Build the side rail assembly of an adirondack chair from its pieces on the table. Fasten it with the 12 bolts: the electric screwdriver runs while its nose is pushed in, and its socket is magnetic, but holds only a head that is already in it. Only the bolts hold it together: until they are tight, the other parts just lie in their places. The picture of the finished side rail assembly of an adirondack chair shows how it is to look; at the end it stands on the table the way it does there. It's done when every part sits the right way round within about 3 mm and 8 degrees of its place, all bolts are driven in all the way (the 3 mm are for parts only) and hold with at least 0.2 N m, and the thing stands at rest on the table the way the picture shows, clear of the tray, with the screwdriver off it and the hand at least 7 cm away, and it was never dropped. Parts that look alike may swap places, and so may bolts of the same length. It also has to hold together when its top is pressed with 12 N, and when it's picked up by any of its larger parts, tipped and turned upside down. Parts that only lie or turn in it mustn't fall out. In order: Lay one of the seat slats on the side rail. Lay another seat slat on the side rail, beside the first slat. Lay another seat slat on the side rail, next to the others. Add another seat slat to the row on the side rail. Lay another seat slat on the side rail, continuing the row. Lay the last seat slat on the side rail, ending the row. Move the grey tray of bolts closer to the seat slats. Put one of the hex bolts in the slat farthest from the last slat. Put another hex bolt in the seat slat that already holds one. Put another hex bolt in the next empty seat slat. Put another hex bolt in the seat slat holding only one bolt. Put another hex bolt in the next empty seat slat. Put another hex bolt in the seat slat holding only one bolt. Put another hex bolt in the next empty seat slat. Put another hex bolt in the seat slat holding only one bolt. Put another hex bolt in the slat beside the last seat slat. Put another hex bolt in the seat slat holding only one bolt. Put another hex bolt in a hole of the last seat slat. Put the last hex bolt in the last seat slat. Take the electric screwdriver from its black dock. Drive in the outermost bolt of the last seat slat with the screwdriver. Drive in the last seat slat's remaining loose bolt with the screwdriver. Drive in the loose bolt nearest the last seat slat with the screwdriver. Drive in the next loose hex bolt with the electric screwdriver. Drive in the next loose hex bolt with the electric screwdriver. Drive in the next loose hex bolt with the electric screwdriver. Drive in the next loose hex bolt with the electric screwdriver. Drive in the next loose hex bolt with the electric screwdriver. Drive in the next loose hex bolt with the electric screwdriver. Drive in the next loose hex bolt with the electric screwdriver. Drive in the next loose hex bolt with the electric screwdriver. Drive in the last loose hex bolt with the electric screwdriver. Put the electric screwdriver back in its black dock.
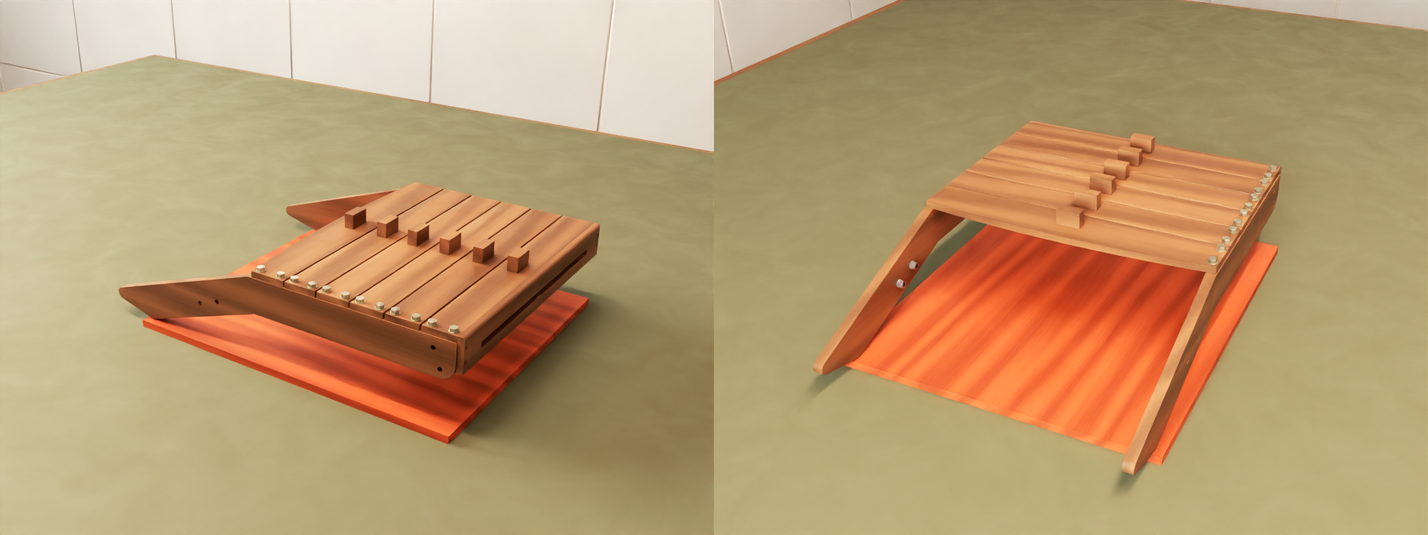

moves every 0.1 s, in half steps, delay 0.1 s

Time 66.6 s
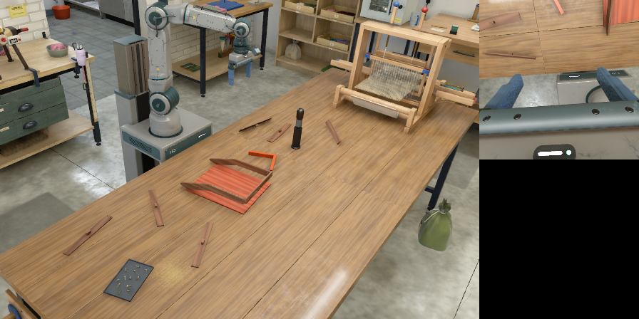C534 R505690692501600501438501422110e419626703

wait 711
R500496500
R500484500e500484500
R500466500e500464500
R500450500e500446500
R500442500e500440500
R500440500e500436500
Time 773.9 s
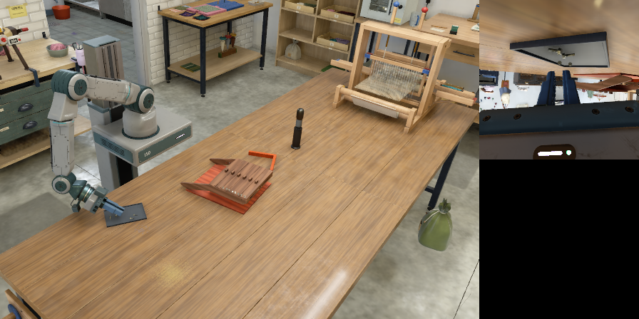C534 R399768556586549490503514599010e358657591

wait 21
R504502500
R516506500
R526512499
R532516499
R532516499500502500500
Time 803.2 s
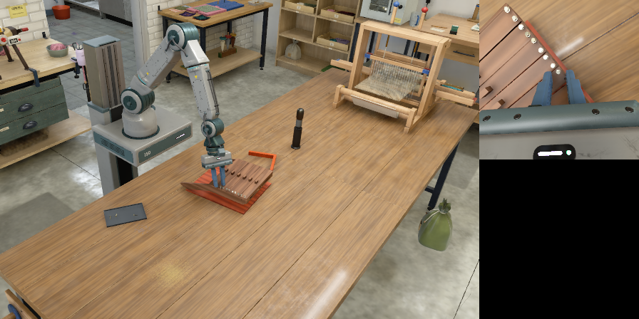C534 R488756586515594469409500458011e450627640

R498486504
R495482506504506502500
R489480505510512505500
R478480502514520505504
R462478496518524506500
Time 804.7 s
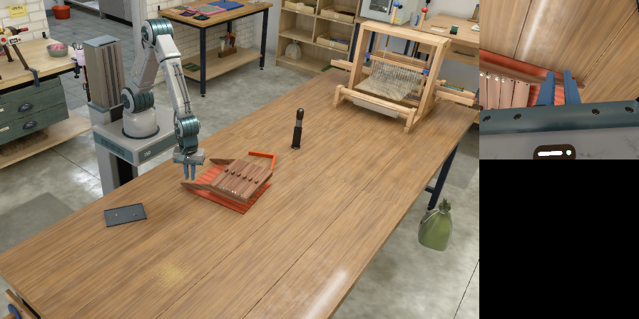C534 R458744580502600507401501513012e429621627

R447500487523532494500
R447500485523532494500
R447498487523532492500
R447498485523532490500
R447498485521532488500
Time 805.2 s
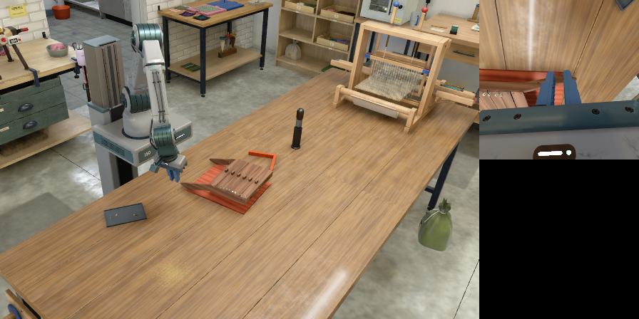C534 R445744576512596526408500540012e421623618

R449498485521530488500
R449498485520530486500
R449498483520532486500
R450496481518532484500
R449498483518532484500
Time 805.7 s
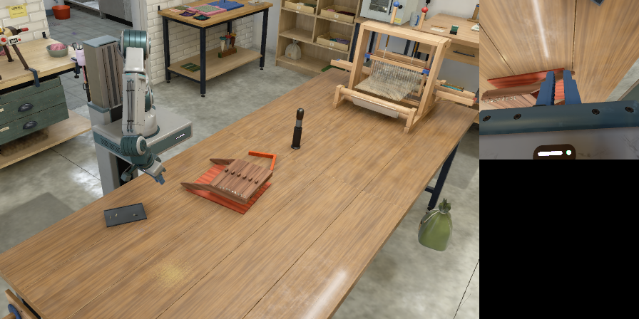C534 R432743572531588537423501563012e412626609

R450502481516532483500
R450510481516532481500
R452518479514532479500
R452528479514532479500
R452538479512530479500
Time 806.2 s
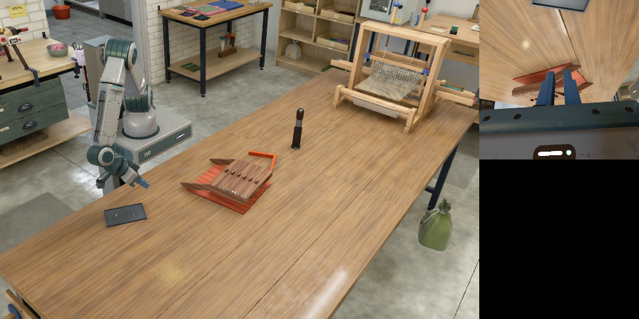C534 R419745567554576537443501582012e400633600

R452544479510530479500
R450548477510532479500
R452548477508532479500
R456546479506528480500
R462544482506526482500
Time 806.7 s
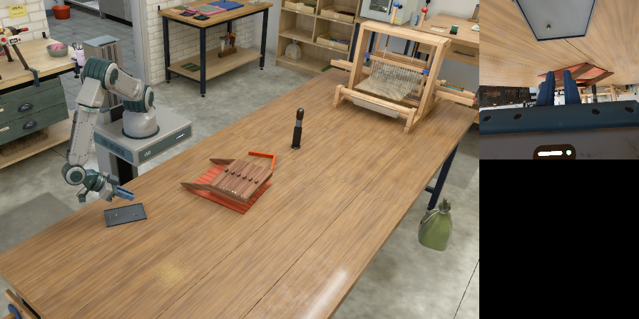C534 R406757561577559524470501595012e381649587

R469542485504522484500
R479542488501518488500
R495538493501510492500
R506532499
R508518501
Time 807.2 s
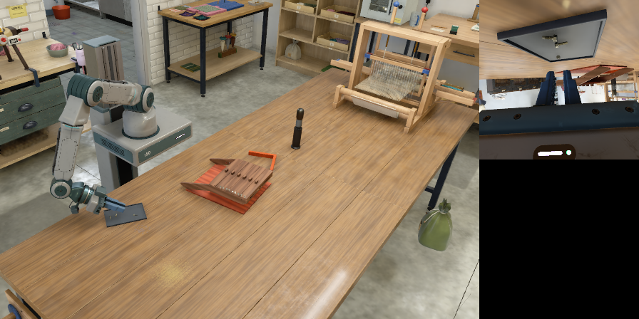C534 R400766558586550514484500599012e373659584

R504506500
hold
hold
hold
hold
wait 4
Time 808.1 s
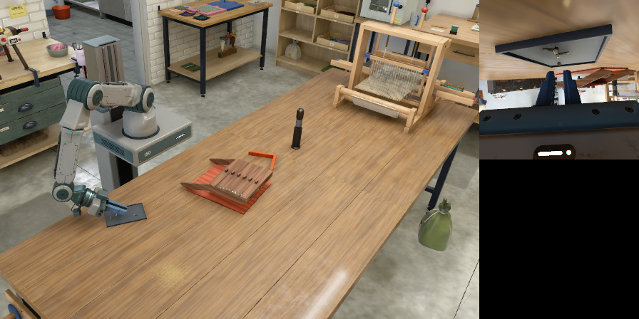C534 R401769558586550514484500599012e373661583

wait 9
R510506503
R522510504
R531514507500502500500
R532514505
R528514505
R522512502
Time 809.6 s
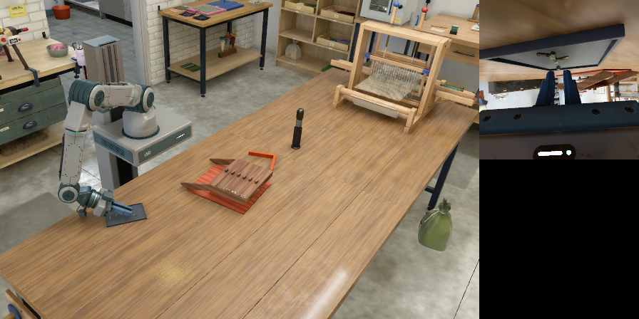C534 R406771559586550513485500599012e375662582

R514510501
R506508501
hold
hold
R500504502500500502488
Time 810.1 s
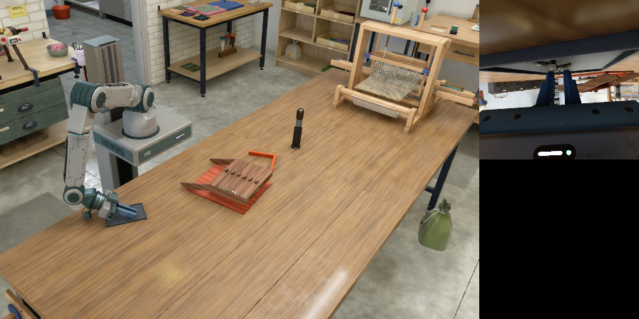C534 R409773560586550513485500599012e376663581

hold
hold
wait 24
R500500500500498502500
R500492502499492506500
R504480504499486510500
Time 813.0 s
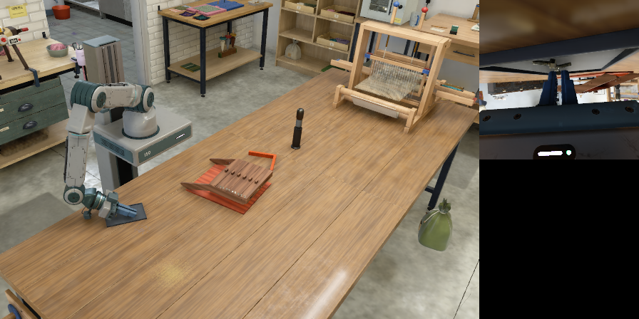C534 R409773560585551514483500599006e377662581

R515470512496480516500
R526466517494476518500
R538462522494472521500
R544458524494468521500
R548458525492466523500
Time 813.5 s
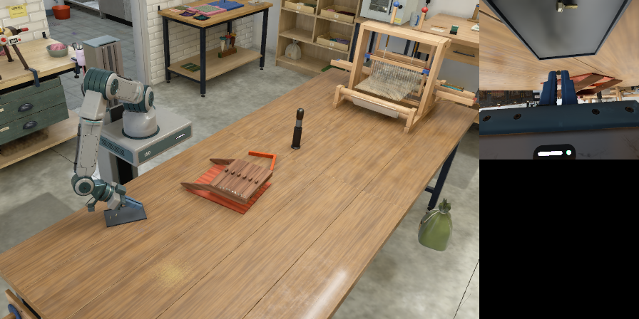C534 R415765564573563527465501594006e387652585

R550458525490466521500
R550458523488468521500
R548458523486468521500
R548462521486468521500
R548468523486468519500
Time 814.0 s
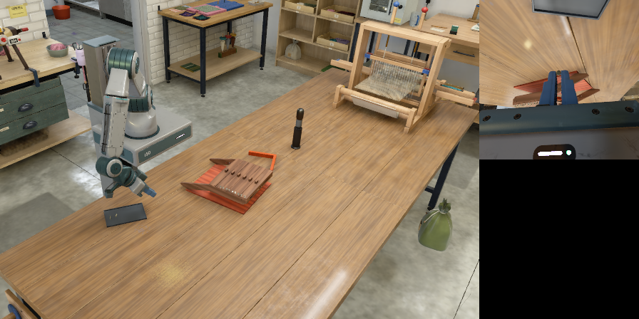C534 R427754569550578537440501580006e404638595

R546478521484468517500
R544486519482468516500
R543494516482468516500
R543498516482468516500
R543502516480468514500
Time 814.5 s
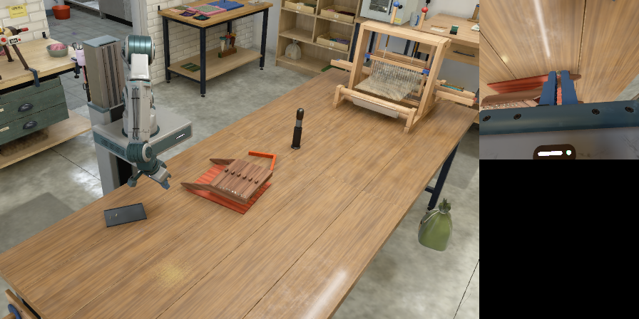C534 R439750574527589536420500560006e417629607

R545502515479468512500
R545502515479468512500
R545500515479468510500
R543500514477468508500
R543500514477468508500
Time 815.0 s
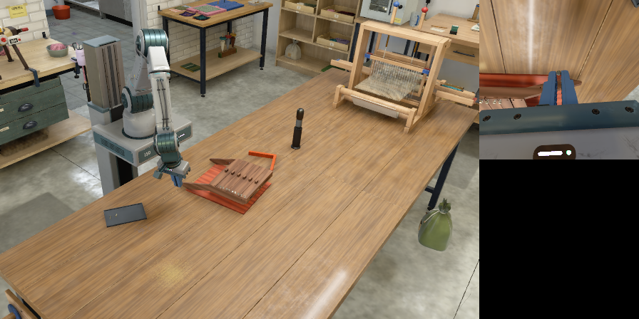C534 R450750578509597524407500536006e427626616

R545500513477470506500
R549500513475468506500
R547498513476468504500
R547498513476468502500
R547496511476468502500
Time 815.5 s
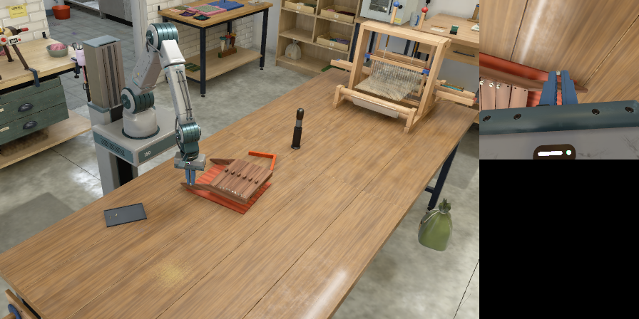C534 R462750582501600504400501509006e434624626

R549498511476468500500
R551498513476468498500
R549496513476468496500
R549494513476470496500
R547496511478472496500
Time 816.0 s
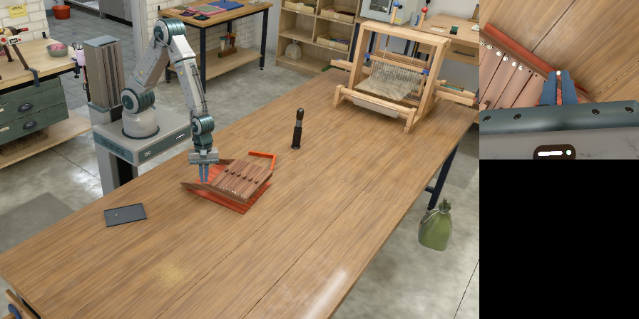C534 R474749585504599484402501480006e439622635

R545498511480474494500
R537502510482476494500
R531510509486480495500
R525518507488486497500
R514524501494492497500
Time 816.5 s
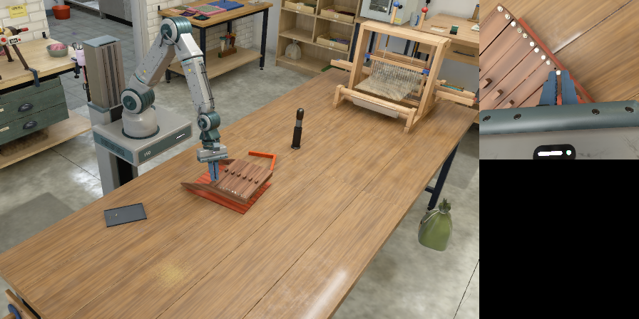C534 R484751587514594470408500460006e446623643

R504524502
R498514500
hold
hold
hold
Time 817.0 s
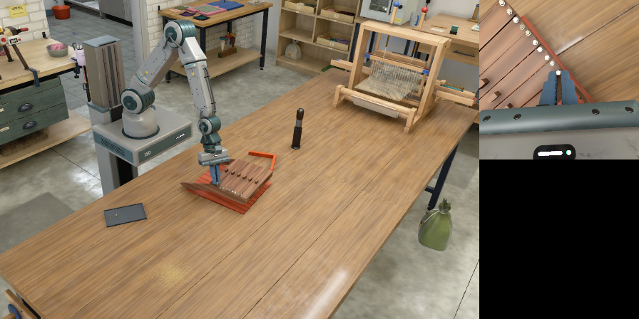C534 R485754588515594470409501459006e448625642

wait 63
R500502498
hold
R500504498
R500504500
R500504500
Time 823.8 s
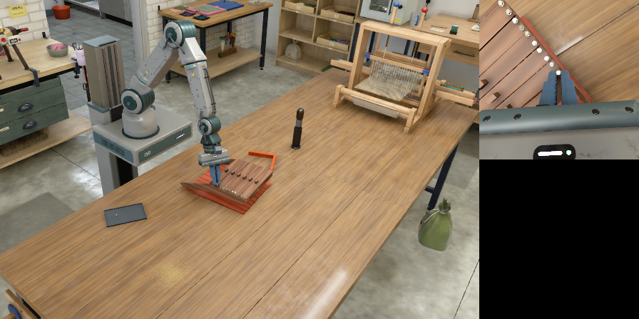C534 R485755587515594470409501459006e449625641

R500504500
hold
hold
R500500500
hold
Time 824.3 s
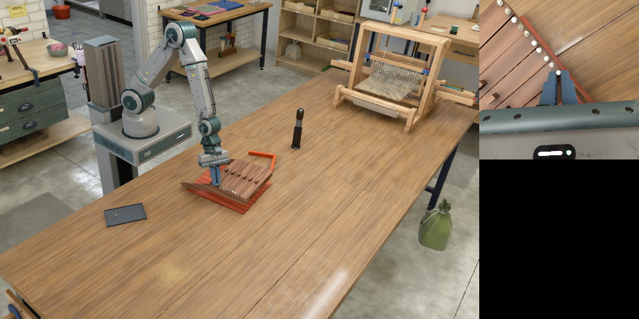C534 R485755587515594470409501459006e449625641

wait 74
R500502500
R500502500500500500515
R500502500500500500505
hold
hold
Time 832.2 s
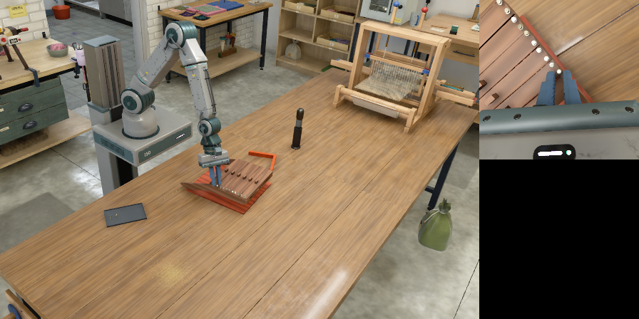C534 R485756587515594470409501459011e449626641

R500498502
R498492504
R496486504
R490482503508502503500
R478484500513506507500
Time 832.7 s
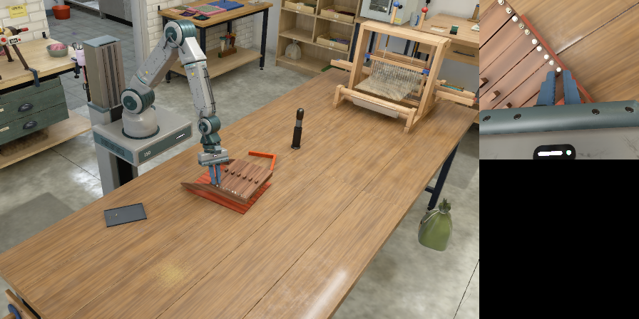C534 R484754588514594470409501459011e448625642

R455490485521508510500
R434500473527510511500
R413506461531510511500
R402512458533512511500
R400508458535512512500
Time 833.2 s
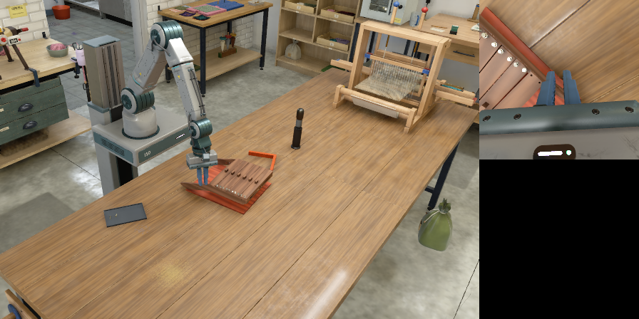C534 R470753582504599490406500466011e437623630

R402506460537512512500
R405502460537512510500
R409502463537512510500
R411498463537514510500
R411498461537512510503
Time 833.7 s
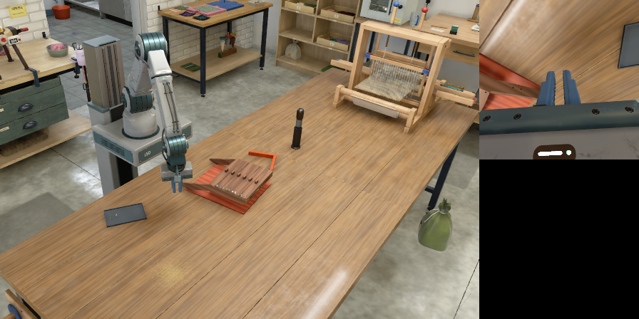C534 R446754572496598521403501476011e426628612

R411496461537512508500
R413496463537512508500
R413496463538514506496
R413500463538514506500
R411508463538512506500
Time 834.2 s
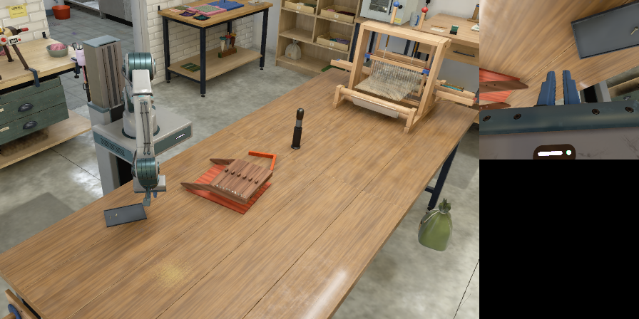C534 R424753562494585552401501488010e418640596

R413516465538512504500
R415524463538512502500
R417528464536512502500
R425534466534510501500
R435536471530510501500
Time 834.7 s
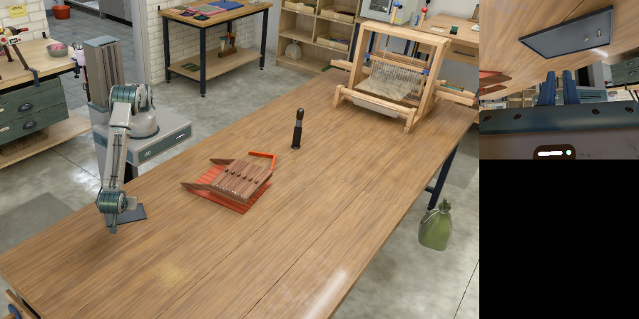C534 R401759552500562579400500499010e405669576

R446538480524508500500
R459538490518506500500
R478536500
R491532507504502500500
R499518506
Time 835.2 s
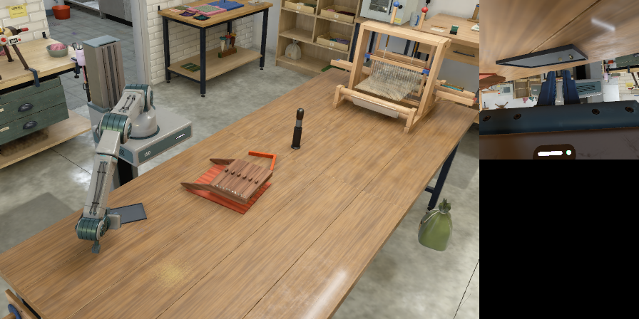C534 R392767549503550586400500504010e398687571

hold
hold
hold
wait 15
R499502508500498500500
R498508520500494500500
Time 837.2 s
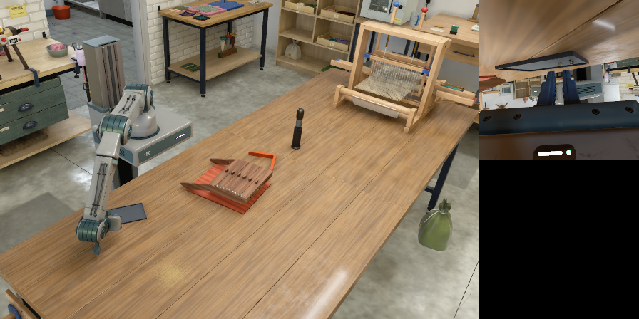C534 R392769549504550586400500504010e398688571

R499512530500494500500
R499514532500494500500
R499514528500496500500
R500512524
R500508516
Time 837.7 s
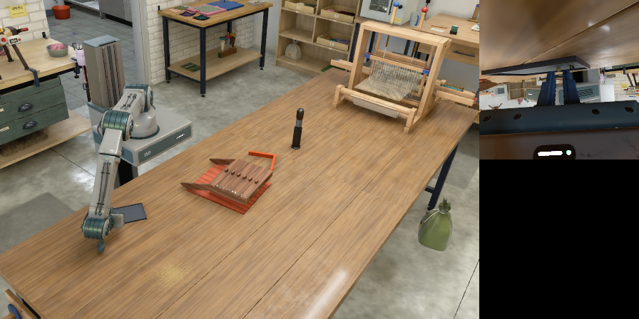C534 R391772557500550587400500499010e400684571

R499506506
R500504500
R500504500
hold
R500502500500500500490
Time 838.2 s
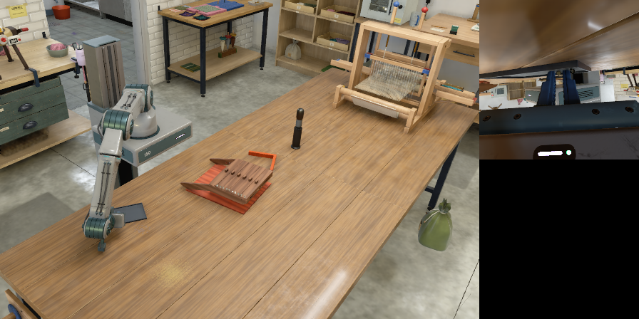C534 R391773558500550587400500499010e400684571

hold
hold
hold
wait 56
R502500500
R506490503494498499500
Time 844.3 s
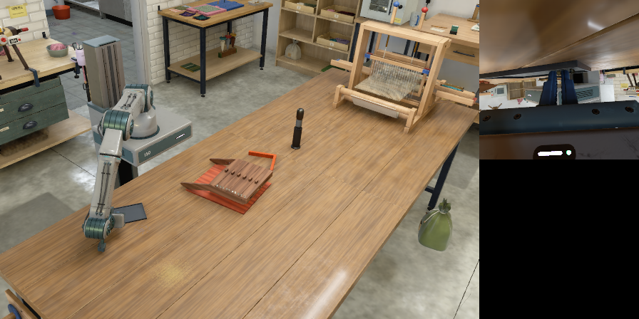C534 R391773558500550587400500499006e400684571

R516476506486496501500
R535464512478492500500
R556460520472492499500
R574458527468490499500
R583458532466490499500
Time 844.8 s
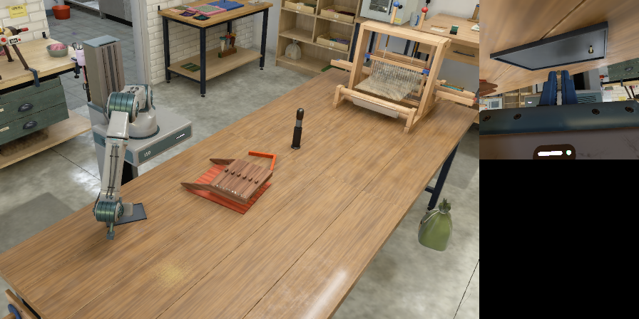C534 R400766561496563577400500495006e405669576

R591466533464488498500
R593476531462488496500
R592486529462488496500
R588492529462488494500
R588496529462488494500
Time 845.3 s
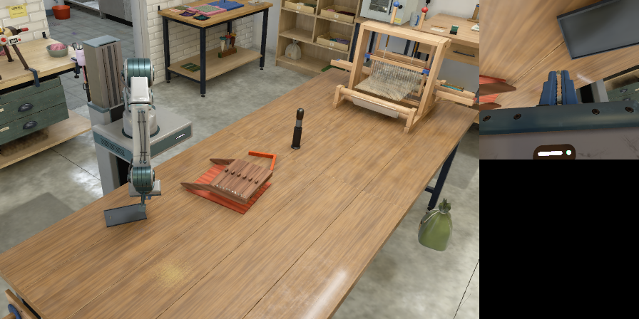C534 R422760569491585553401499484006e418644592

R588496529463488492500
R588494529463488492500
R588490527463488492500
R588486527463488490500
R588482527463488490500
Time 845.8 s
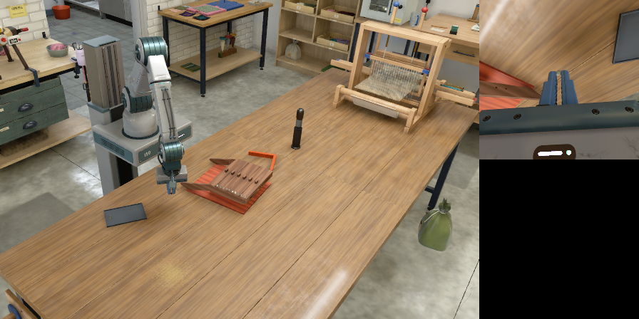C534 R444758577493597521403498474006e427631609

R588478527463488488500
R590476527463488488500
R590476527465488488500
R586478525465488488500
R580480524469488489500
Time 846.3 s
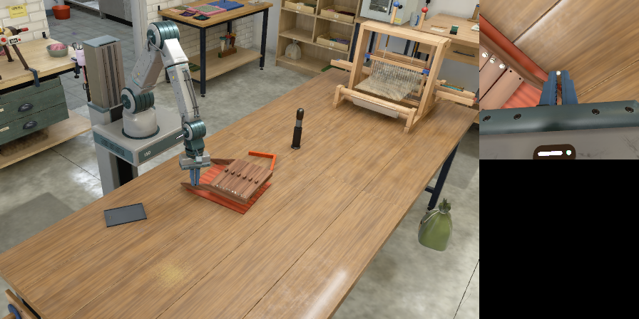C534 R469752584503599487407498464006e437622631

R570484523471490489500
R559494518477492490500
R547506515481494492500
R527516507488496495500
R512522503
